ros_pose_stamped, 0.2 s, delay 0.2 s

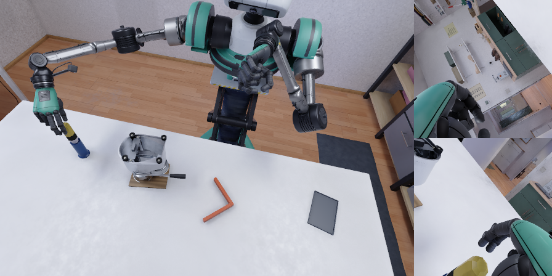R 514 -601 196, 14 7 -99, 85 50 16, 62, tips 15 8 124, 24 86 126, 7 85 125, -10 40 66, -21 39 59. L 447 60 459, 85 49 -19, -50 87 3, 2, tips 17 -35 107, 18 -59 108, 7 -44 74, -10 -40 66, -21 -39 60. Base. Camera 925 -1 851, -60 -9 -80, -22 97 5
right_pose: {position: {x: 0.5142, y: -0.6015, z: 0.1958}, orientation: {x: 0.496, y: 0.864, z: 0.066, w: 0.045}}
right_gripper: {position: 0.0624}
right_thumb: {thumb_x: 0.0149, thumb_y: 0.0081, thumb_z: 0.1245}
right_index: {index_x: 0.0236, index_y: 0.0857, index_z: 0.1256}
right_middle: {middle_x: 0.0068, middle_y: 0.0854, middle_z: 0.1250}
right_ring: {ring_x: -0.0096, ring_y: 0.0403, ring_z: 0.0657}
right_little: {little_x: -0.0209, little_y: 0.0387, little_z: 0.0592}
left_pose: {position: {x: 0.4469, y: 0.0597, z: 0.4585}, orientation: {x: -0.191, y: 0.747, z: 0.175, w: 0.612}}
left_gripper: {position: 0.0018}
left_thumb: {thumb_x: 0.0174, thumb_y: -0.0347, thumb_z: 0.1067}
left_index: {index_x: 0.0181, index_y: -0.0595, index_z: 0.1081}
left_middle: {middle_x: 0.0066, middle_y: -0.0436, middle_z: 0.0742}
left_ring: {ring_x: -0.0099, ring_y: -0.0400, ring_z: 0.0662}
left_little: {little_x: -0.0212, little_y: -0.0387, little_z: 0.0598}
base: {forward: 0.0000, left: 0.0000, turn_left: 0.000}

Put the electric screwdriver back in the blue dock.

right_pose: {position: {x: 0.5154, y: -0.6011, z: 0.2414}, orientation: {x: 0.496, y: 0.864, z: 0.067, w: 0.044}}
right_gripper: {position: 0.0623}
right_thumb: {thumb_x: 0.0154, thumb_y: 0.0085, thumb_z: 0.1245}
right_index: {index_x: 0.0234, index_y: 0.0856, index_z: 0.1249}
right_middle: {middle_x: 0.0068, middle_y: 0.0855, middle_z: 0.1250}
right_ring: {ring_x: -0.0097, ring_y: 0.0403, ring_z: 0.0658}
right_little: {little_x: -0.0207, little_y: 0.0386, little_z: 0.0589}
left_pose: {position: {x: 0.4473, y: 0.0598, z: 0.4584}, orientation: {x: -0.190, y: 0.748, z: 0.174, w: 0.612}}
left_gripper: {position: 0.0014}
left_thumb: {thumb_x: 0.0173, thumb_y: -0.0348, thumb_z: 0.1067}
left_index: {index_x: 0.0183, index_y: -0.0587, index_z: 0.1080}
left_middle: {middle_x: 0.0066, middle_y: -0.0437, middle_z: 0.0744}
left_little: {little_x: -0.0210, little_y: -0.0386, little_z: 0.0598}
